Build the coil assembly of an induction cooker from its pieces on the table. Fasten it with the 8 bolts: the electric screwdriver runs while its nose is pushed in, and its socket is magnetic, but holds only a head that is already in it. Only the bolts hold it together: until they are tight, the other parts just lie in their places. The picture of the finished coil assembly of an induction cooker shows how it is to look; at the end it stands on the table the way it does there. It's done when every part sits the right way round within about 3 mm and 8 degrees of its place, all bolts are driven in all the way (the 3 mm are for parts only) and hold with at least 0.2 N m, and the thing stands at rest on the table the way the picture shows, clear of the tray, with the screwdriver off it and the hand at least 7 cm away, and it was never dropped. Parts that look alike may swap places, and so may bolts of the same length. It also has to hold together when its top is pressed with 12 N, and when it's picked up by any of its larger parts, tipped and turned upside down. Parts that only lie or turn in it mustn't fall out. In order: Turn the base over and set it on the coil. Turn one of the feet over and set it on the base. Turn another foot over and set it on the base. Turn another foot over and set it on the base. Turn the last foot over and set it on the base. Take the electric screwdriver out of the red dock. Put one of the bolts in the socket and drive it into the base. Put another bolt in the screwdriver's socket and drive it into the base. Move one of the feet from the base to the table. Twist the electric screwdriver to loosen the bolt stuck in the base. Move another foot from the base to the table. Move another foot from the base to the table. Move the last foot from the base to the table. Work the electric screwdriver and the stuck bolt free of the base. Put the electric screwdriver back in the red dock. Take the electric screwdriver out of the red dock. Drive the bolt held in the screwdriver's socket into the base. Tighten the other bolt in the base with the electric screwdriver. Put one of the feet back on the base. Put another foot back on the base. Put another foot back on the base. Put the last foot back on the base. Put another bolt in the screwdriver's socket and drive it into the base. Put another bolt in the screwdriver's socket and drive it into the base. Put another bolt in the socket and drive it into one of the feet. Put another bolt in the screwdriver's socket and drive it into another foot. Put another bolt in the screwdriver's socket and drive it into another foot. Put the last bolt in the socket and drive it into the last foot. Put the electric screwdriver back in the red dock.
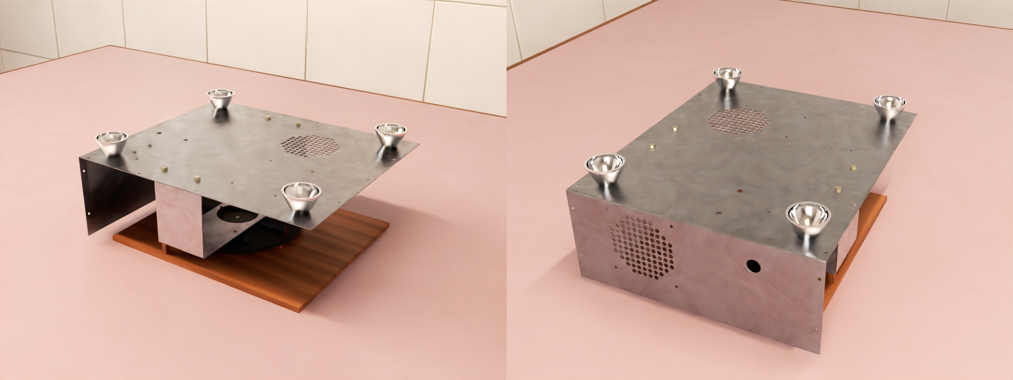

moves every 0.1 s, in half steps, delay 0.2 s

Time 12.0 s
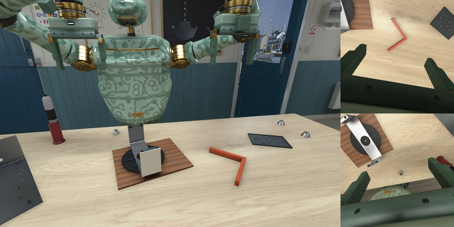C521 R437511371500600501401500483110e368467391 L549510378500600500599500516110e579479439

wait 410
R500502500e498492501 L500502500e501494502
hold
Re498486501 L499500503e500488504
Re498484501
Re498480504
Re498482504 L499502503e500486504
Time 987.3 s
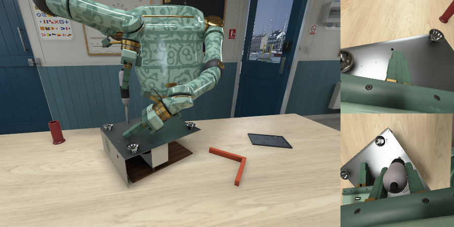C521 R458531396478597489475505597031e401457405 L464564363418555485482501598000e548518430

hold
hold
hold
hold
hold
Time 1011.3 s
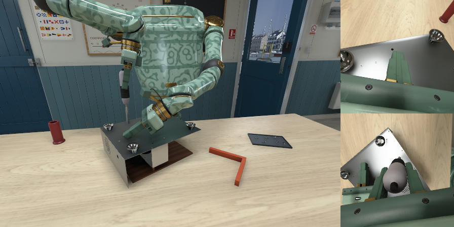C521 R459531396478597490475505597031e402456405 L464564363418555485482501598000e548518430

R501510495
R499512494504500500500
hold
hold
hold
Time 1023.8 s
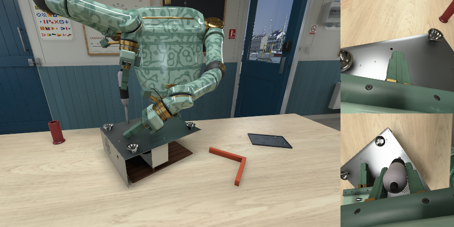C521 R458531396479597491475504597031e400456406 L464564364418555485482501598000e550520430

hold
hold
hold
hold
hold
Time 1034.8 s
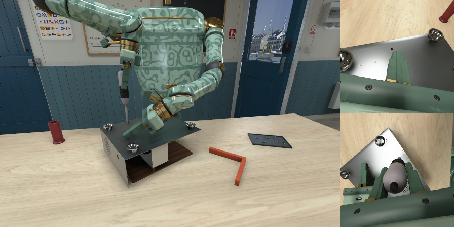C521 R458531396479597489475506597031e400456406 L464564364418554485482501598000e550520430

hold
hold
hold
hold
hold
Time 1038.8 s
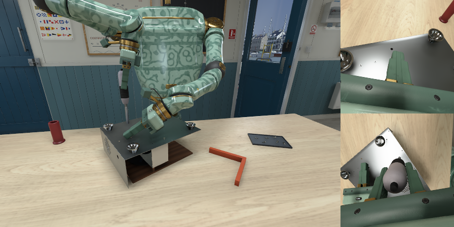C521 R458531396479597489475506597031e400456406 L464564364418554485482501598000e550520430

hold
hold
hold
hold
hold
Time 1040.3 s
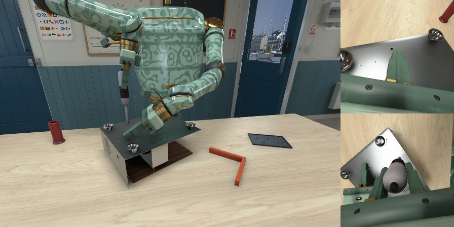C521 R458531396479597489475506597031e400456406 L464564364418554485482501598000e550520430

hold
hold
hold
hold
hold
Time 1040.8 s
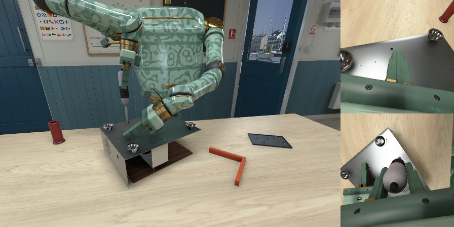C521 R458531396479597489475506597031e400456406 L464564364418554485482501598000e550520430

hold
hold
hold
hold
hold
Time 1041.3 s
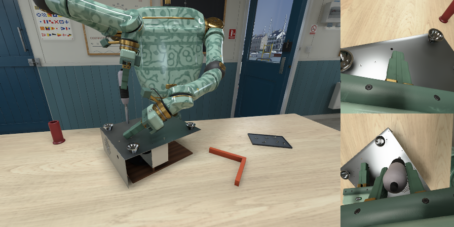C521 R458531396479597489475506597031e400456406 L464564364418554485482501598000e550520430

hold
hold
hold
hold
hold
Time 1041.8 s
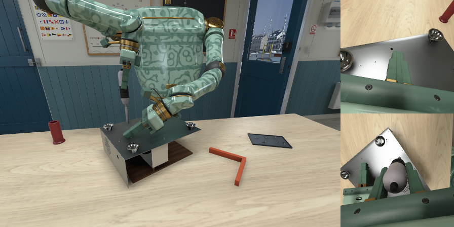C521 R458531396479597489475506597031e400456406 L464564364418554485482501598000e550520430

hold
hold
hold
hold
hold
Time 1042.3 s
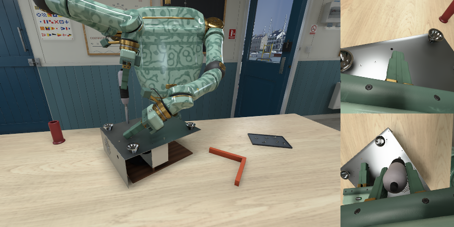C521 R458531396479597489475506597031e400456406 L464564364418554485482501598000e550520430

hold
hold
hold
hold
hold
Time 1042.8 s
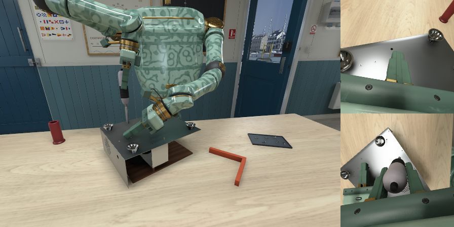C521 R458531396479597489475506597031e400456406 L464564364418554485482501598000e550520430

hold
hold
hold
hold
hold
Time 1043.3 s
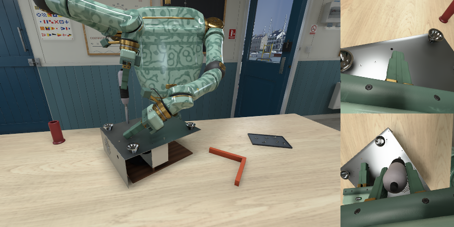C521 R458531396479597489475506597031e400456406 L464564364418554485482501598000e550520430

hold
hold
hold
hold
hold
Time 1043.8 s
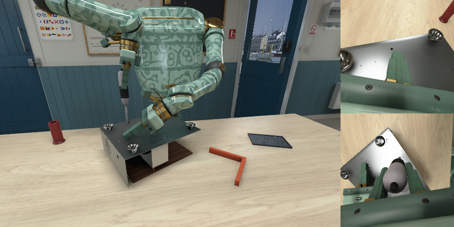C521 R458531396479597489475506597031e400456406 L464564364418554485482501598000e550520430

hold
hold
hold
hold
hold
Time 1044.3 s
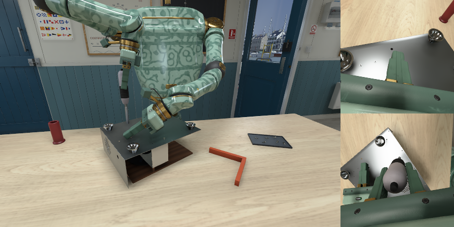C521 R458531396479597489475506597031e400456406 L464564364418554485482501598000e550520430

hold
hold
hold
hold
hold
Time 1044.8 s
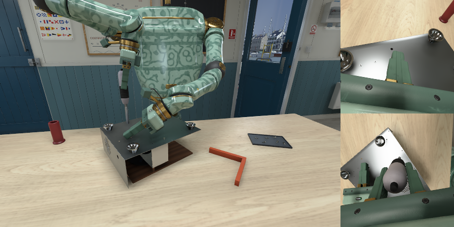C521 R458531396479597489475506597031e400456406 L464564364418554485482501598000e550520430

hold
hold
hold
hold
hold
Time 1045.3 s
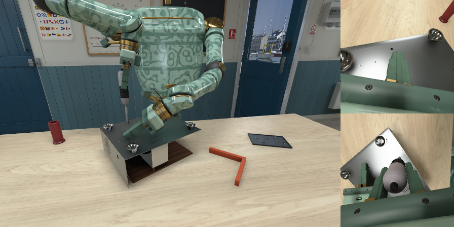C521 R458531396479597489475506597031e400456406 L464564364418554485482501598000e550520430

hold
hold
hold
hold
hold
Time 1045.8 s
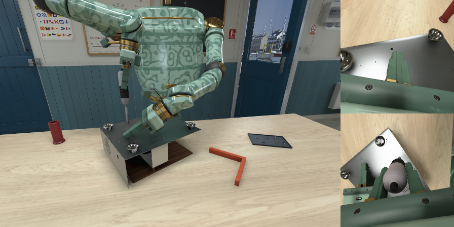C521 R458531396479597489475506597031e400456406 L464564364418554485482501598000e550520430

L504530502
L504526502
L504522502
L504518502
L504510502
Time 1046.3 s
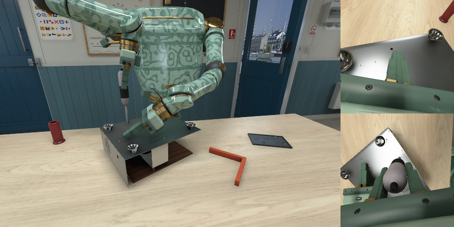C521 R458531396479597489475506597031e400456406 L464564364418555485482501598000e550520430

L504504502
L501496502
L501490502
L501486502
L502488499
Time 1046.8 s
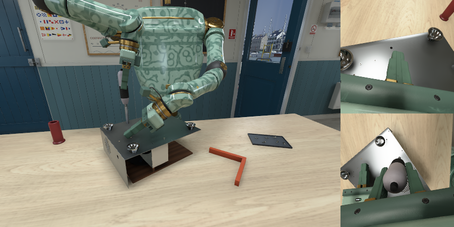C521 R458531396480597489475505597031e400456406 L465562364419557485482500598000e552520429

L501492497
hold
hold
hold
hold
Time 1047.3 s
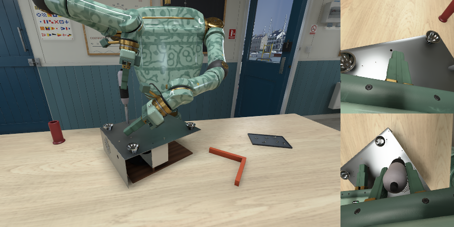C521 R458531396480597489475505597031e400456406 L465561364419557485482500598000e552519429

hold
hold
hold
hold
hold
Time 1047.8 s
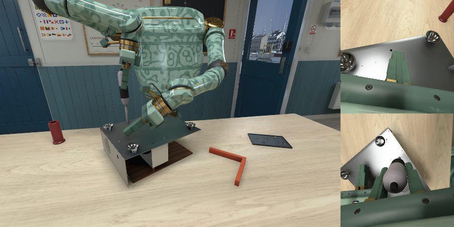C521 R458531396480597489475505597031e400456406 L465561364419557485482500598000e552519429

hold
hold
hold
hold
hold
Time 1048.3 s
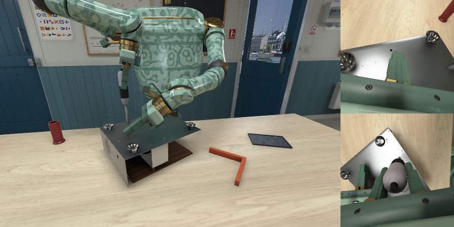C521 R458531396479597489475505597031e400456406 L465561364419557485482500598000e552519429

hold
hold
hold
hold
hold
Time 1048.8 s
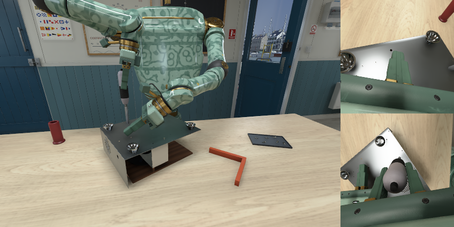C521 R458531396479597489475505597031e400456406 L465561364419557485482500598000e552519429

hold
hold
hold
hold
hold
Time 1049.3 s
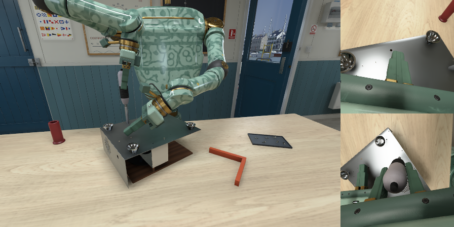C521 R458531396479597489475505597031e400456406 L465561364419557485482500598000e552519429

hold
hold
hold
hold
hold
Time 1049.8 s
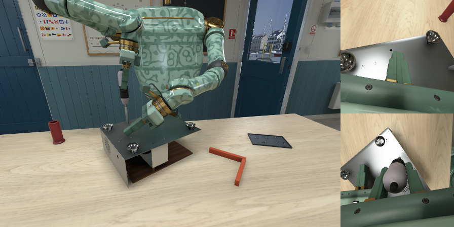C521 R458531396480597489475505597031e400456406 L465561364419557485482500598000e552519429

hold
hold
hold
hold
hold
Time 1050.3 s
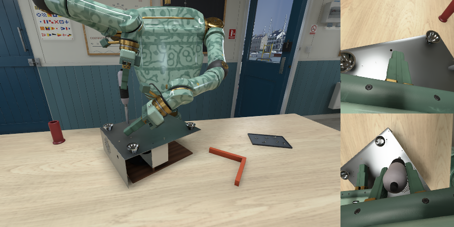C521 R458531396479597489475505597031e400456406 L465561364419557485482500598000e552519429

hold
hold
hold
hold
hold
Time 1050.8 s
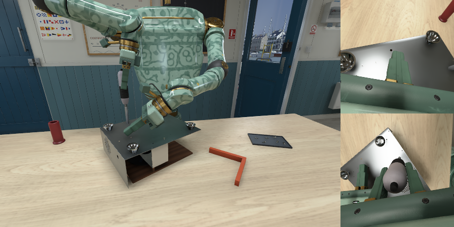C521 R458531396479597489475505597031e400456406 L465561364419557485482500598000e552519429

hold
hold
hold
hold
hold
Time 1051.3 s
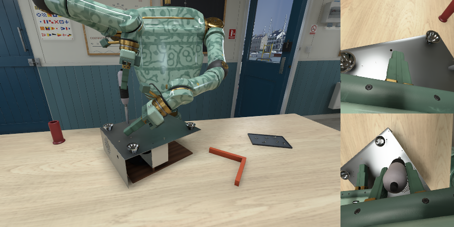C521 R458531396479597489475505597031e400456406 L465561364419557485482500598000e552519429

hold
hold
hold
hold
hold
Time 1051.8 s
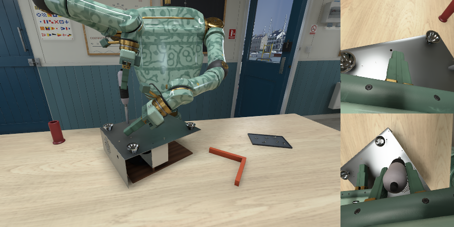C521 R458531396479597490475505597031e400456406 L465561364419557485482500598000e552519429

hold
hold
hold
hold
hold
